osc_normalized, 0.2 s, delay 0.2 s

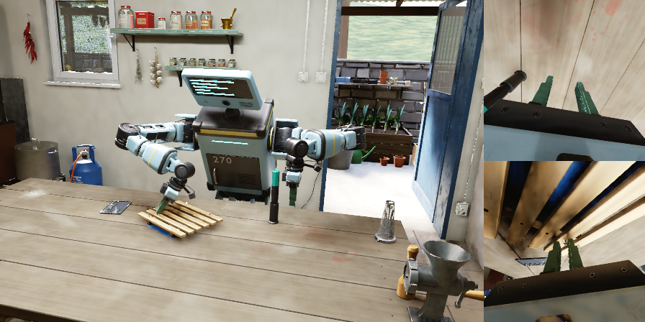R 439 -232 58, 14 -51 -85, 93 36 -7, 14. L 449 332 172, 0 0 -100, 100 0 0, 44. Base. Camera 1818 453 691, -94 -22 -26, -24 97 3

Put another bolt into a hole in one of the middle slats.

[-0.005, -0.052, 0.059, 0.059, 0.011, -0.020, 0.74, 0.000, 0.000, 0.000, 0.000, 0.000, 0.000, 0.20, 0.000, 0.000, 0.000]
